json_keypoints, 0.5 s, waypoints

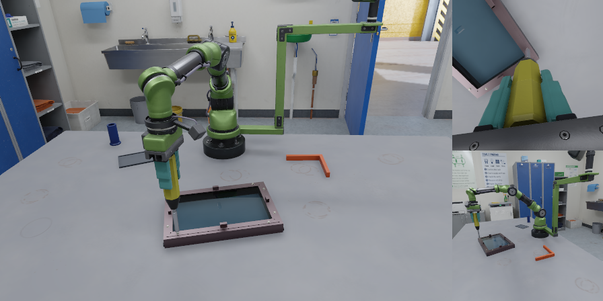R 542 -41 197, 0 0 -100, 99 -14 0, 34. Camera 1145 189 581, -88 -14 -45, -14 99 -4
{"arm": {"points": [541.4, -41.3, 316.8, 515.0, -37.6, 196.6, 568.9, -45.1, 196.9]}}

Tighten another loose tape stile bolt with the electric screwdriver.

{"arm": {"points": [540.4, -40.7, 313.3, 530.6, -39.0, 193.2, 551.9, -41.9, 193.4]}}
